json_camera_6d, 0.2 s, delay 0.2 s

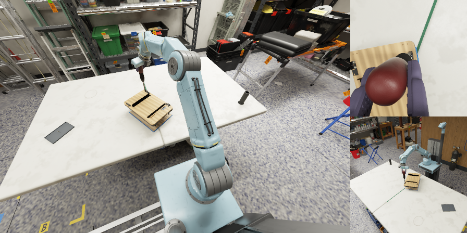R -217 -326 770, -38 31 87, 63 -60 49, 34. Base. Camera 691, 0 -62 -78
{"arm": {"position": [-0.217, -0.326, 0.770], "rotation": [-0.672, -0.740, -0.031, 0.634, -0.598, 0.490], "gripper": 0.034}, "base": [0.000, 0.000, 0.000]}

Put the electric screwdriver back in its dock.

{"arm": {"position": [-0.219, -0.328, 0.768], "rotation": [-0.692, -0.721, -0.040, 0.610, -0.613, 0.502], "gripper": 0.026}, "base": [0.000, 0.000, 0.000]}
